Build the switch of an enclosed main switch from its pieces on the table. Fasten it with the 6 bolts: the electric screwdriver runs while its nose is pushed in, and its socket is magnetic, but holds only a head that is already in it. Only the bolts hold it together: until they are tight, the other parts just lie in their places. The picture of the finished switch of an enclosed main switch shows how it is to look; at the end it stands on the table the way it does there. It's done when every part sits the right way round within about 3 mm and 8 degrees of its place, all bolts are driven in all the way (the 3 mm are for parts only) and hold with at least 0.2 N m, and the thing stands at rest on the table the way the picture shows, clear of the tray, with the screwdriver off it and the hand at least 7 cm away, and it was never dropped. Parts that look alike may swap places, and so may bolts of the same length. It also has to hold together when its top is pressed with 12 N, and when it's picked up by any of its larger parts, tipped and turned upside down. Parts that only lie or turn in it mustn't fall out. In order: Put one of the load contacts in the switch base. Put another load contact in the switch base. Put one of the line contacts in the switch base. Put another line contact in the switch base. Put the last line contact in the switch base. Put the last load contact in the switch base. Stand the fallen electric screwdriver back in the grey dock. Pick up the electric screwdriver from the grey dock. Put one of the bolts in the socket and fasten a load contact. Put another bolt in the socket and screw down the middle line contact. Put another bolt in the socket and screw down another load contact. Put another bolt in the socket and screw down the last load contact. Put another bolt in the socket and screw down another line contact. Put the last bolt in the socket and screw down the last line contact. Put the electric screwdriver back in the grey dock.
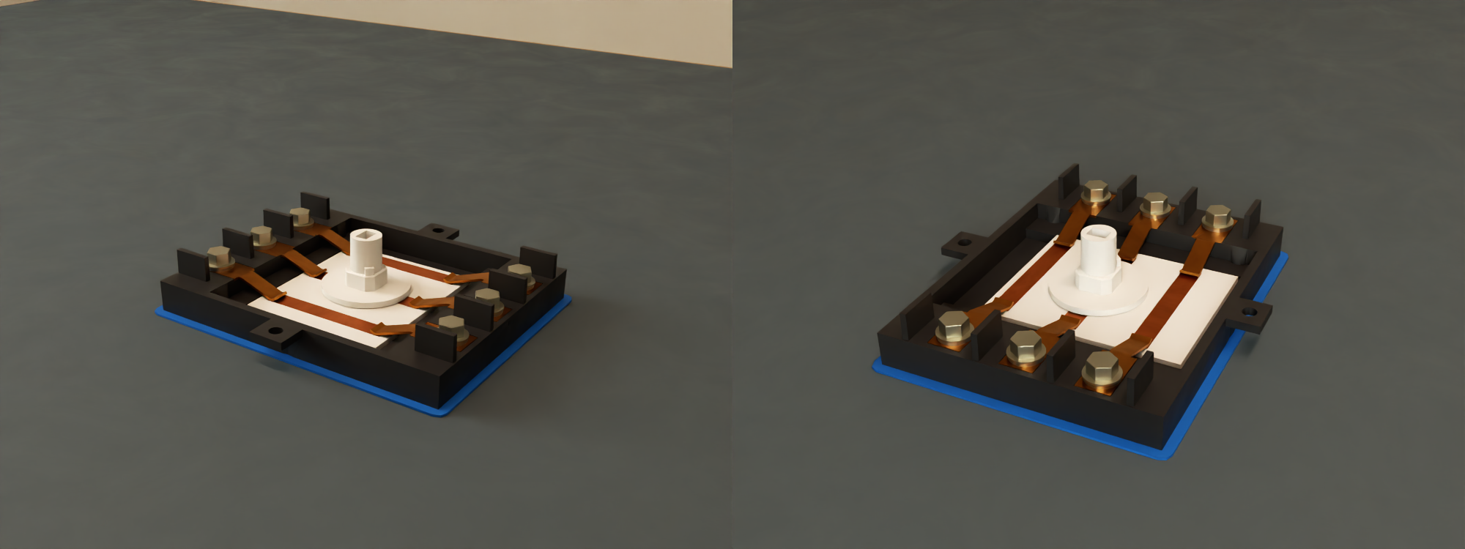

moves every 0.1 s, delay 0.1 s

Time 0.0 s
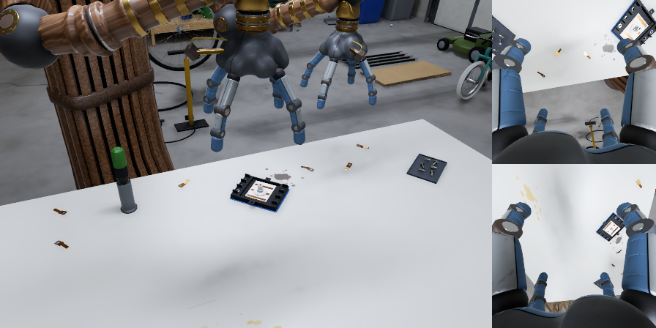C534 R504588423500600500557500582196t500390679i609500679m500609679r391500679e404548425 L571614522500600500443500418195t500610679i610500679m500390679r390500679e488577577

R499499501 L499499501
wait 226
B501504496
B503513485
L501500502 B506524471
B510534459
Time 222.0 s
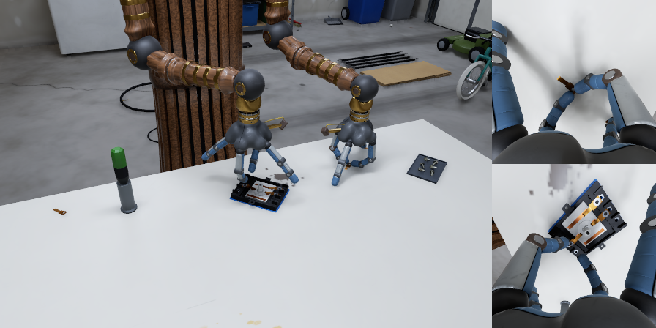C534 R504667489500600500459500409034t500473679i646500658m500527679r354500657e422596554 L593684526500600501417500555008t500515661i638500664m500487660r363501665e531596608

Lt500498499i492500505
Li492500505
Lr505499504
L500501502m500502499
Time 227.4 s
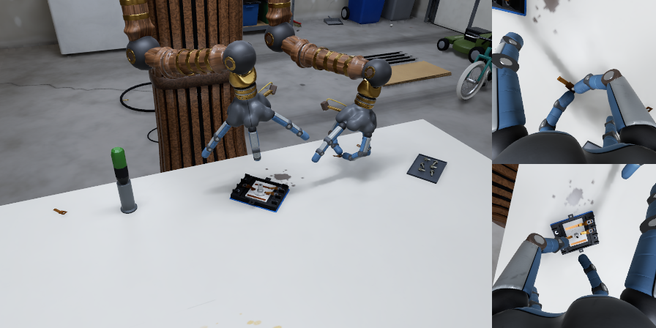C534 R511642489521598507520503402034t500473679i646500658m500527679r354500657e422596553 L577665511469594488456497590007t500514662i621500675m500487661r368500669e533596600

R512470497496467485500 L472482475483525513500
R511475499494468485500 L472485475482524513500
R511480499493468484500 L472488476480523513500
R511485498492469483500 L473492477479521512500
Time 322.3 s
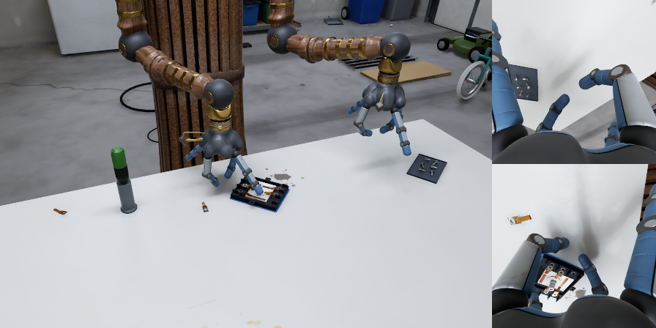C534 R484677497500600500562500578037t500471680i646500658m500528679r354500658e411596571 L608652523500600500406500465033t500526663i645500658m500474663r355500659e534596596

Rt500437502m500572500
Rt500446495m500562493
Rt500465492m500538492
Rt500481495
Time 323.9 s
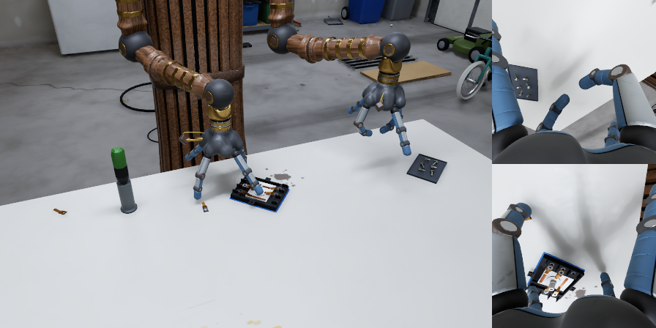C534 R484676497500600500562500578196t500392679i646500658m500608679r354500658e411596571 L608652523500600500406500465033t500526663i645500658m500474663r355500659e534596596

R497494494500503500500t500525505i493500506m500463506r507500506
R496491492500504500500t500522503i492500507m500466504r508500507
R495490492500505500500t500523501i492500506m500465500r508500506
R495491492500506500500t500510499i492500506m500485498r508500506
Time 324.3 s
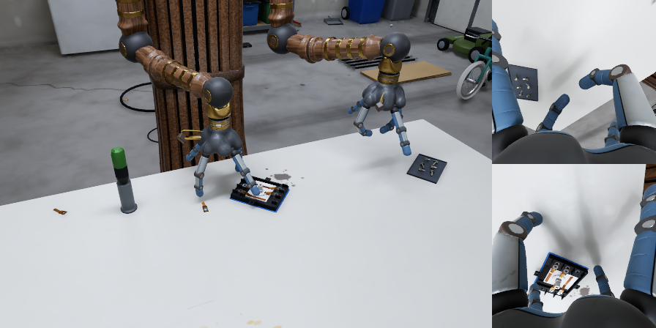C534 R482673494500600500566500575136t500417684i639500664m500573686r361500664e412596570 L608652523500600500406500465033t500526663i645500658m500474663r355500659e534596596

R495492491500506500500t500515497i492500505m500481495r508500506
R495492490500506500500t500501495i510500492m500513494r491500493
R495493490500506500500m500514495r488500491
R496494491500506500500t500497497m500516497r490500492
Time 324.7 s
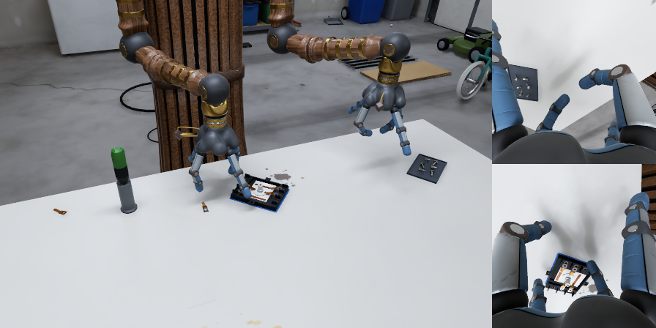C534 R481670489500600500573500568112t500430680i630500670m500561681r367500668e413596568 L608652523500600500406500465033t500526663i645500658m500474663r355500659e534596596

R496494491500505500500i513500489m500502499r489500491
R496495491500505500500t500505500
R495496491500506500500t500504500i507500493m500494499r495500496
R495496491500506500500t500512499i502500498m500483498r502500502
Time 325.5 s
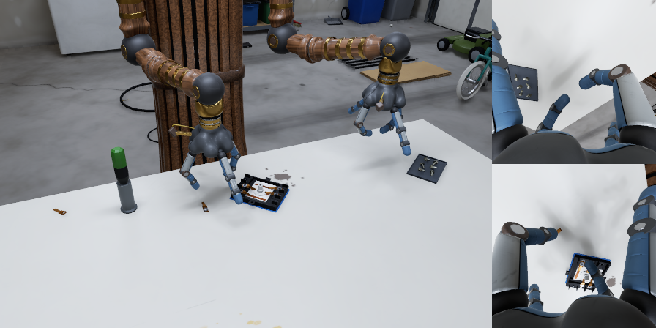C534 R478666480500600500584500554066t500453675i634500667m500538673r362500664e415596563 L608652523500600500406500465033t500526663i645500658m500474663r355500659e534596596

R495498491500506500500t500498504i512500490m500511506r491500492
R495499491499506500500t500498498i509500492m500509495r489500491
R496500491499506500500t500495495i510500492m500508495
R496500491500505500500t500505488i506500494m500499491r495500496
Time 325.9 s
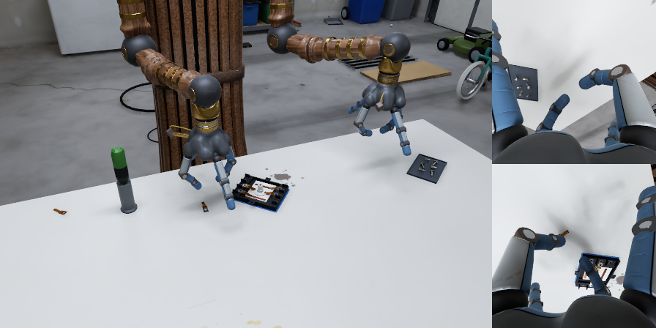C534 R476666476499600500589501546051t500463673i640500662m500533669r357500660e416596561 L608652523500600500406500465033t500526663i645500658m500474663r355500659e534596596

R496501490500505500500t500503493i505500496m500504500
R495502490500506500500t500505495m500499499
R495502491500506500500t500507498m500493499
R496503492500505500500t500507499m500490498
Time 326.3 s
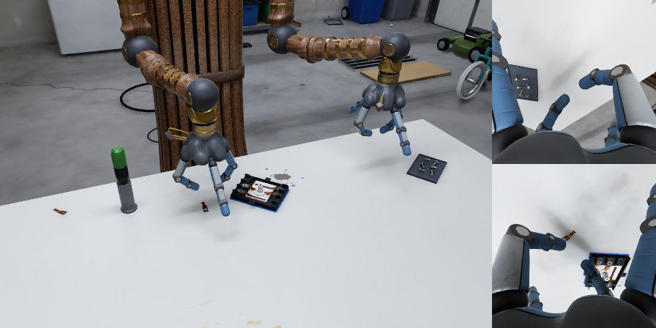C534 R474667471499600500593500538045t500468663i646500657m500533664r354500657e417596558 L608652523500600500406500465033t500526663i645500658m500474663r355500659e534596596

R496504493499505500500t500506500m500493499
R496503494499504499500t500504500m500494500
R497502496500502499500t500505500m500495500
R498501498500501500500t500506500m500495500
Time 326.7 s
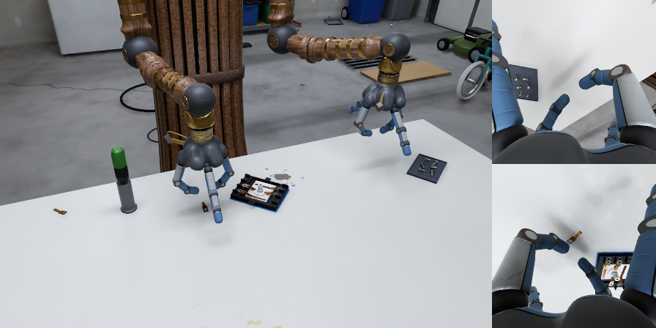C534 R473669468500600500595500532029t500476663i646500657m500524663r354500657e418596557 L608652523500600500406500465033t500526663i645500658m500474663r355500659e534596596

Rt500505500m500495500
Rt500502499m500496498
Rt500505496i496500503m500490494r503500503
Rt500501500i499500500m500499500r501500500
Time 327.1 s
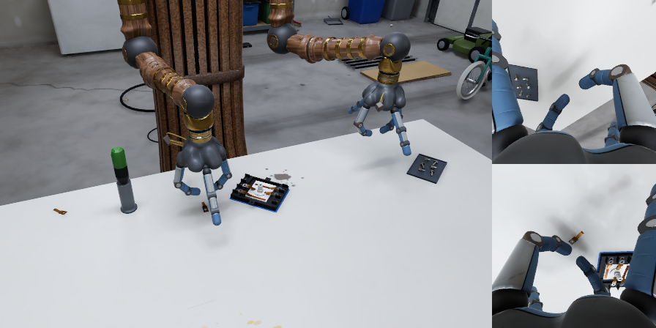C534 R473669468500600500595500531018t500481663i646500658m500518662r354500657e418596556 L608652523500600500406500465033t500526663i645500658m500474663r355500659e534596596

Ri501500499r500500499
Rt500499502r498500498
hold
hold
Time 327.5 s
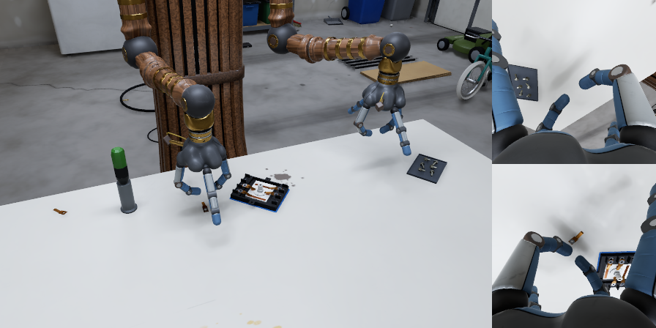C534 R473669468500600500595500531016t500482663i646500657m500518663r354500657e418596556 L608652523500600500406500465033t500526663i645500658m500474663r355500659e534596596

hold
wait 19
R499503501
R499511502
R498520502
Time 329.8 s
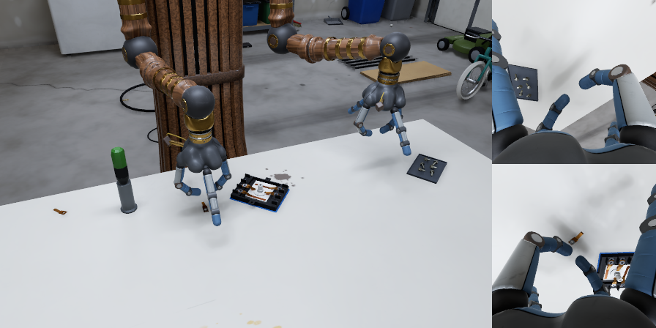C534 R473671468500600500595500531016t500482663i646500657m500518663r354500657e418596557 L608652523500600500406500465033t500526663i645500658m500474663r355500659e534596596

R498526502
R499526502
R499519502
R499511502
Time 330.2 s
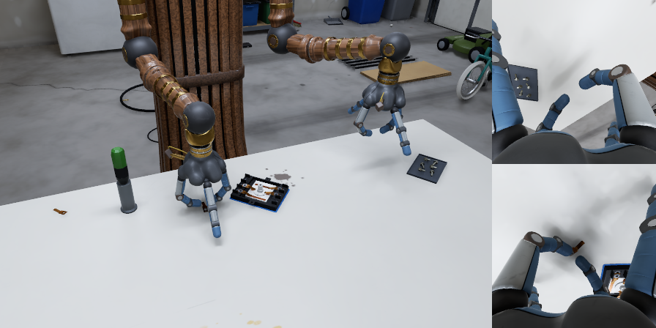C534 R472682469500600500595500531016t500482663i646500657m500518663r354500657e418596556 L608652523500600500406500465033t500526663i645500658m500474663r355500659e534596596

R499506501
R500503501
R499502501
R499501501500501500500
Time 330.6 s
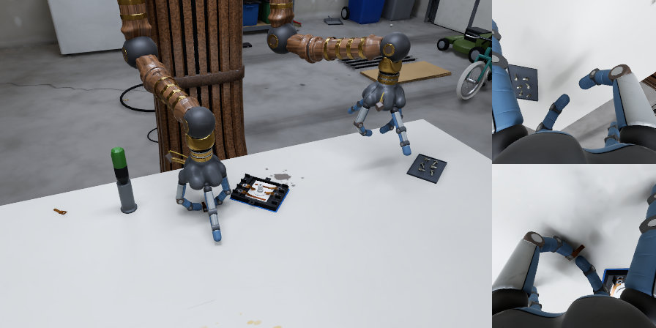C534 R472684469500600500595500531016t500482663i646500657m500517663r354500657e418596556 L608652523500600500406500465033t500526663i645500658m500474663r355500659e534596596

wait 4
Rt500501500m500499500
Rt500502499i498500502m500497498r502500502
Ri493500506m500496497r507500506
R498501501t500502499m500496498
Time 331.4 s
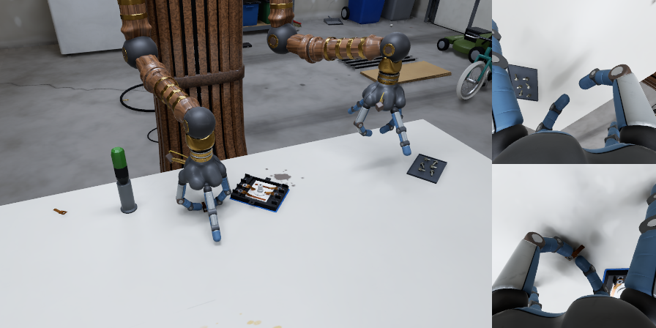C534 R472684469500600500595500530012t500484662i645500659m500515661r356500659e418596556 L608652523500600500406500465033t500526663i645500658m500474663r355500659e534596596

Ri492500506r508500506
Ri492500506r508500506
Rt500501500i492500506m500499500r508500506
Ri492500506m500499500r508500506
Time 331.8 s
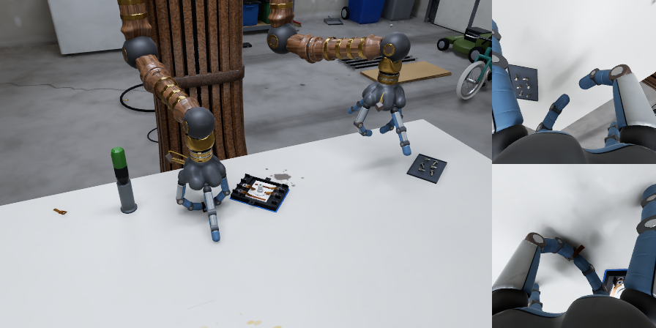C534 R472684469500600500595500530008t500485661i639500663m500513660r361500663e418596556 L608652523500600500406500465033t500526663i645500658m500474663r355500659e534596596

Ri492500506r508500506
Rt500501500m500499500
Ri492500506r508500506
hold
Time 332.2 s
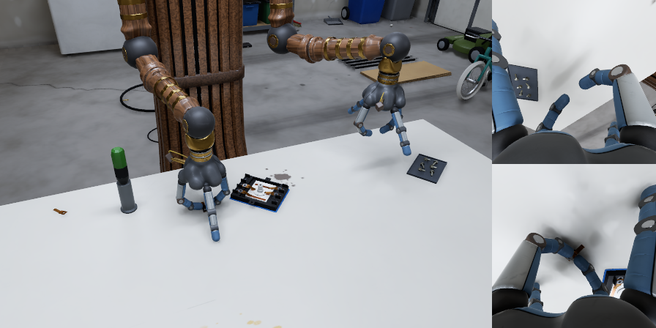C534 R472684469500600500595500530007t500486662i638500664m500513661r362500664e418596556 L608652523500600500406500465033t500526663i645500658m500474663r355500659e534596596

Rt500501499m500498499
R500502501i494500504r507500505
hold
hold
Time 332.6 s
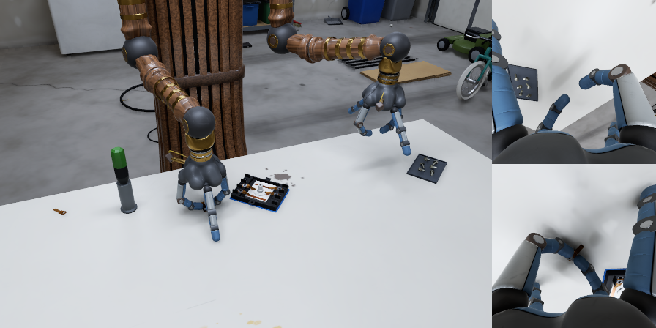C534 R472684469500600500595500530007t500486661i638500664m500512661r362500665e418596556 L608652523500600500406500465033t500526663i645500658m500474663r355500659e534596596

Ri492500506
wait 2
Ri494501504
Ri496501503
R499501501i495501503
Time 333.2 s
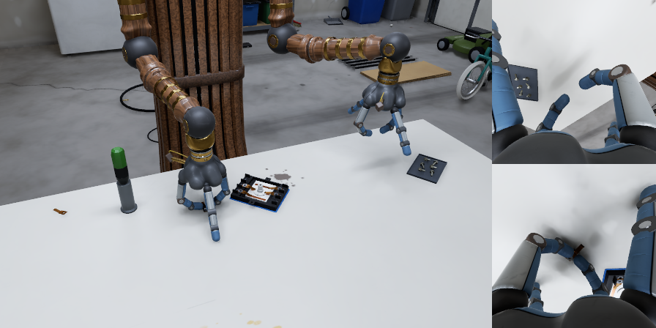C534 R472684469500600500595500530007t500486661i638500665m500512661r362500665e418596556 L608652523500600500406500465033t500526663i645500658m500474663r355500659e534596596

R499498501i493500505
R499494501
R499491501i493500505
R499491501t500501500r504500503
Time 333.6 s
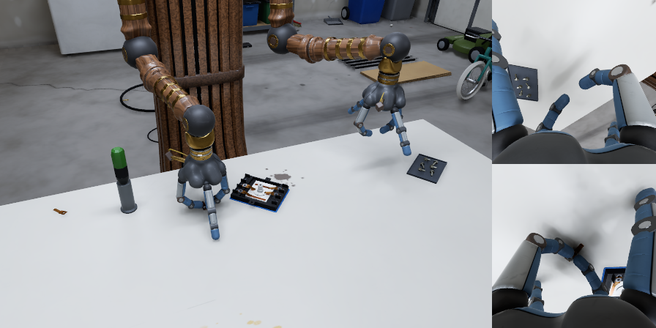C534 R472682469500600500595500530006t500486661i631500669m500512660r368500669e418596557 L608652523500600500406500465033t500526663i645500658m500474663r355500659e534596596

R499493500r503500502
R500496500r502500501
R500498500r500500499
Rr501500500
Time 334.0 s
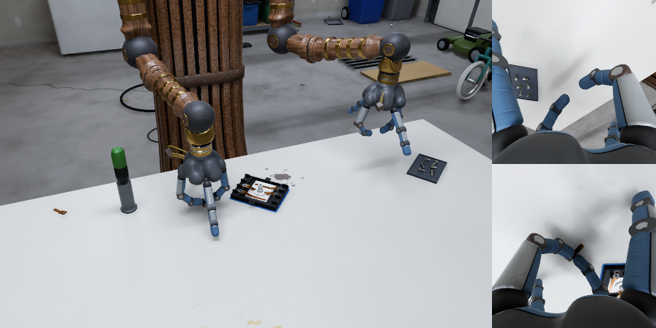C534 R472680469500600500595500530006t500487661i629500670m500512660r371500671e418596557 L608652523500600500406500465033t500526663i645500658m500474663r355500659e534596596

Rr503500501
Rr504500502
hold
Rr502500501
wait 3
Rt500501499
Rm500499500
hold
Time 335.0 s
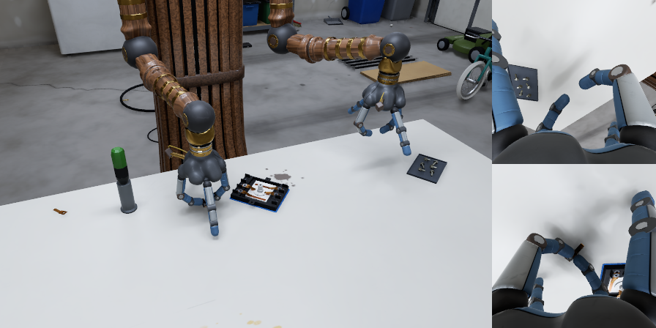C534 R472680469500600500595500530005t500487661i629500671m500512660r375500672e418596557 L608652523500600500406500465033t500526663i645500658m500474663r355500659e534596596

hold
hold
Rt500501500
hold
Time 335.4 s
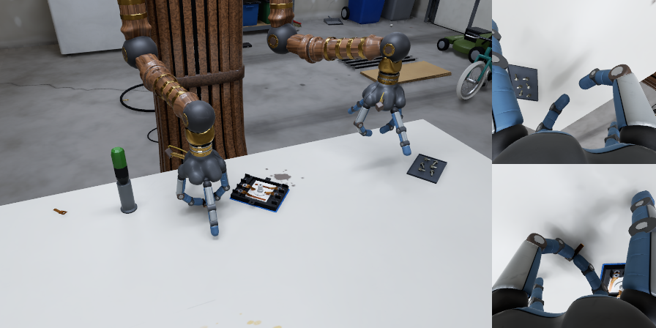C534 R472680469500600500595500530005t500487661i629500671m500512661r375500672e418596557 L608652523500600500406500465033t500526663i645500658m500474663r355500659e534596596

Rm500498499
hold
Rt500501499
Rt500502499
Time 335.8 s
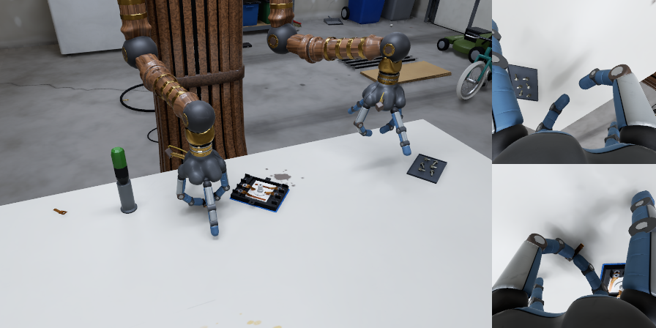C534 R472680469500600500595500530005t500487662i629500671m500511661r375500672e418596557 L608652523500600500406500465033t500526663i645500658m500474663r355500659e534596596

hold
hold
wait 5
Rm500497498
hold
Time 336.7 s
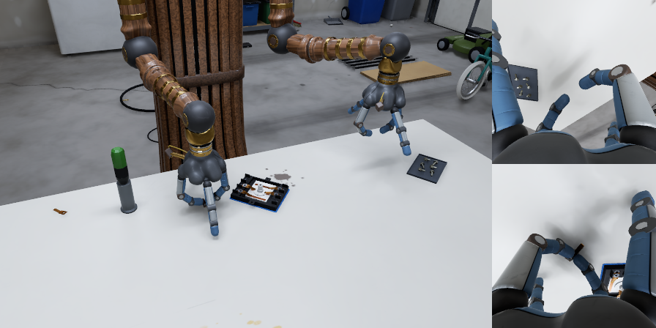C534 R472680469500600500595500530005t500487662i629500671m500512661r375500672e418596557 L608652523500600500406500465033t500526663i645500658m500474663r355500659e534596596

hold
hold
Rm500498499
R499496501r499500500
R500493501500502500500i501500499r498500499
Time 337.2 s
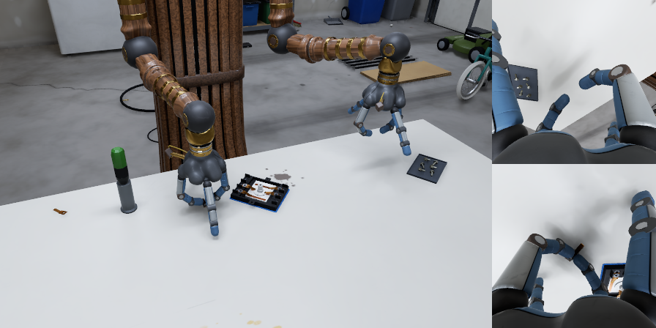C534 R472680469500600500595500530004t500487662i629500671m500511661r375500672e418596557 L608652523500600500406500465033t500526663i645500658m500474663r355500659e534596596

R503489504500508500500t500501500r497500499
R507485507500515500500r497500498
R512484510500524500500r497500498
R516485513500532500500r497500498
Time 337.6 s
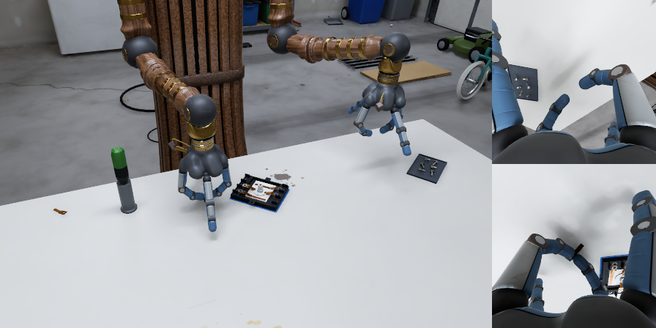C534 R475674471500600500599500513004t500487662i630500670m500511661r372500671e417596558 L608652523500600500406500465033t500526663i645500658m500474663r355500659e534596596

R519488515500536500500i501500499
R520490517500537500500r498500499
R521492516500537499500
R520495516501538499500i501500499r499500499
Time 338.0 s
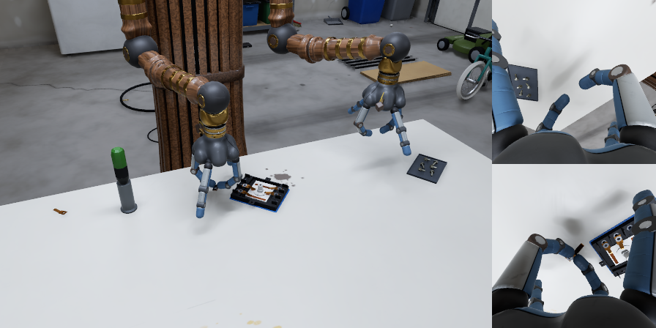C534 R484669478499600499591500458004t500487662i631500669m500511661r369500669e418596559 L608652523500600500406500465033t500526663i645500658m500474663r355500659e534596596

R519496516501538499500i501500499
R519497516500538500500m500499499r499500499
R519499517500538500500
R519501518500538499500i501500500
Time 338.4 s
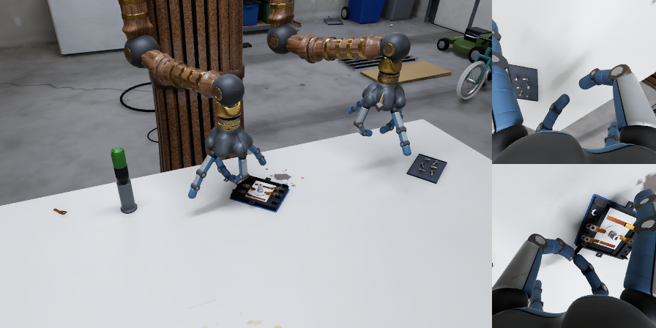C534 R493668485499600500551500414004t500488662i632500668m500511661r368500668e419596558 L608652523500600500406500465033t500526663i645500658m500474663r355500659e534596596

R519503517500538499500
R519505516500538499500
R518506515500536499500
R516506514500532499500
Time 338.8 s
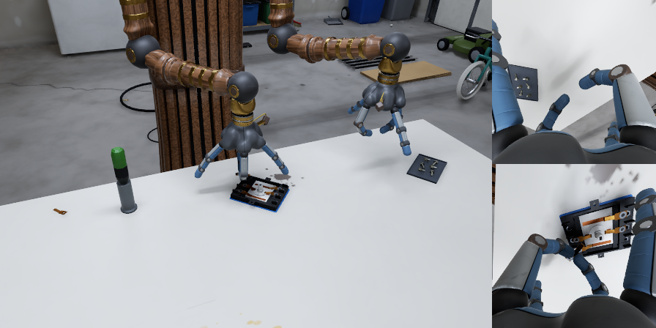C534 R502670492499600500494500400004t500488662i633500668m500511661r368500668e421596557 L608652523500600500406500465033t500526663i645500658m500474663r355500659e534596596

R513506511500526499500
R508505508500518499500
R504503506501510499500
hold
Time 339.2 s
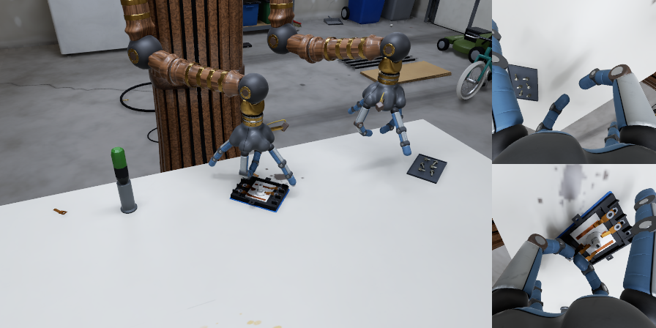C534 R507673496499600500460500408004t500488662i633500668m500511661r368500668e422596556 L608652523500600500406500465033t500526663i645500658m500474663r355500659e534596596

hold
hold
hold
hold
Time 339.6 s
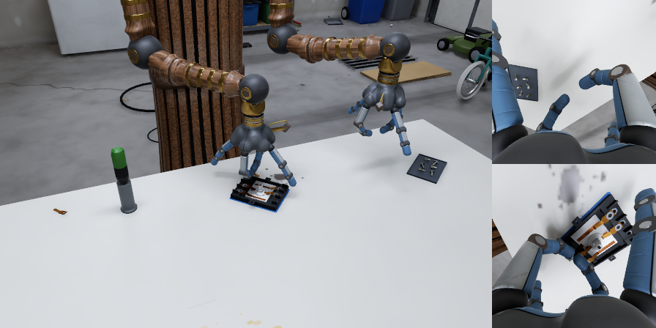C534 R508673496500600501459501409004t500488662i633500668m500511661r368500668e422596556 L608652523500600500406500465033t500526663i645500658m500474663r355500659e534596596

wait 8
Rm500499500
hold
hold
Rt500501499m500498499
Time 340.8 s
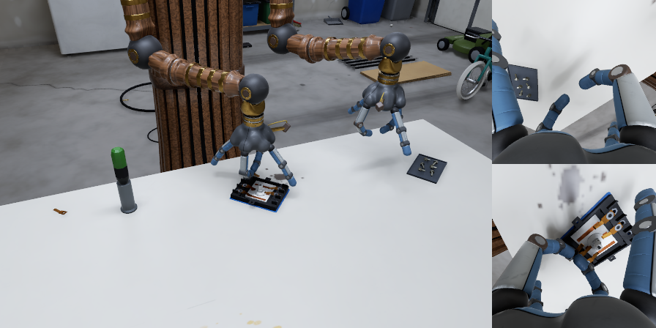C534 R508673496500600501459501409004t500488662i633500668m500512662r368500668e422596556 L608652523500600500406500465033t500526663i645500658m500474663r355500659e534596596

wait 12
R499501500
R499503501500501500500
R499506501
R499509501499501500500
